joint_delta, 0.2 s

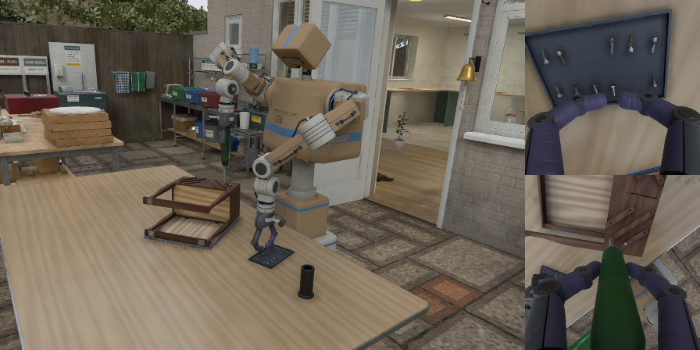R joints 126 -3 -111 92 -68 34 -40, 362 -58 317, 1 -3 -100, -70 -71 2, 23, tips 0 -19 145, 0 20 146. L joints 83 24 -124 87 -52 -6 -13, 375 243 21, 0 0 -100, 97 25 0, 10, tips 0 14 130, 0 -13 131. Torso joints 553. Base. Camera 1124 1257 654, -56 -78 -28, -82 57 4

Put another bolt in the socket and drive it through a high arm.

R497499499500501497501485t500527487i500459476 L500500500500500500500501t500500500i500500500 B500500500
